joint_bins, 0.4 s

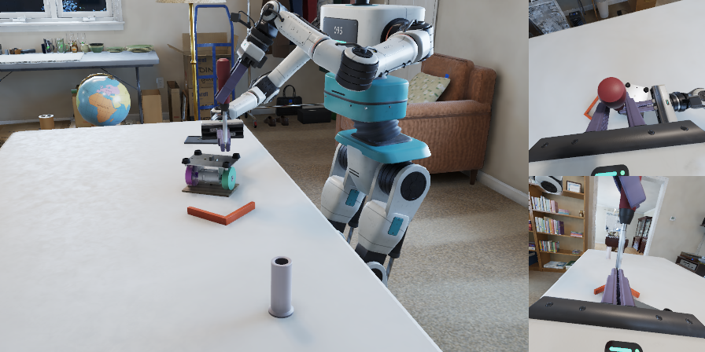R joints 38 25 -57 76 134 -35 87, 543 71 150, 26 96 -8, 96 -26 0, 3. L joints 80 31 -65 109 58 -92 55, 554 77 295, 55 -16 -82, -26 -96 1, 30. Torso joints 373. Base. Camera 981 1400 572, -36 -87 -34, -92 39 0

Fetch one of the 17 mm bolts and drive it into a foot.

128 128 128 128 128 128 128 8 127 128 127 128 127 129 128 0 128 128 128 128
